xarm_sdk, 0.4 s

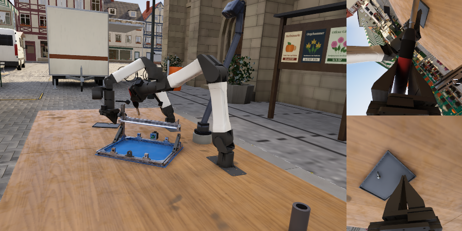R 381 -373 30, -1 0 -100, -54 84 0, 2. L 321 -182 208, 55 -81 -23, 54 55 -64, 31. Camera 655 1112 408, -39 -90 -21, -92 39 5
right.set_servo_cartesian([380.8, -372.9, 30.3, 179.7, -0.4, -147.2])
right.set_gripper_position(27)
left.set_servo_cartesian([320.6, -182.0, 207.7, -109.6, 47.4, -160.6])
left.set_gripper_position(351)

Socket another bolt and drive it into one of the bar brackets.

right.set_servo_cartesian([379.7, -390.0, 35.0, 180.0, -0.3, -140.0])
right.set_gripper_position(0)
left.set_servo_cartesian([320.3, -182.0, 207.6, -109.7, 47.4, -160.6])
left.set_gripper_position(238)
